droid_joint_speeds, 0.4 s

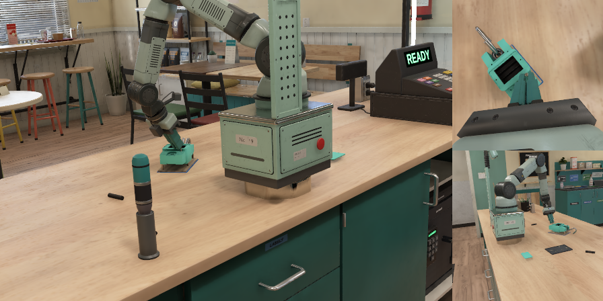R joints -21 51 8 115 -55 46 -15, 379 43 91, 2 -55 -83, -100 -4 1, 6. Camera -1038 1251 552, 68 -69 -26, -72 -69 -5

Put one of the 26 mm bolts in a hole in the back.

[-0.01, 0.02, -0.01, -0.01, -0.01, -0.01, 0.01, 1.00]
